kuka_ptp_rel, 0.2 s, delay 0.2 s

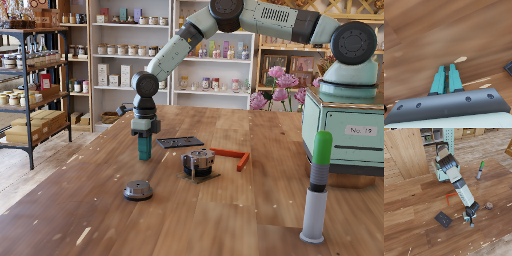R joints 15 73 27 73 140 -43 36, 582 -22 14, 0 0 -100, -18 -98 0, 12. Camera 312 1167 430, 10 -96 -26, -99 -11 3

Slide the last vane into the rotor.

PTP_REL {A1 1.49, A2 -1.73, A3 1.38, A4 3.70, A5 -2.25, A6 0.67, A7 -5.44}
GRIP(9.2)
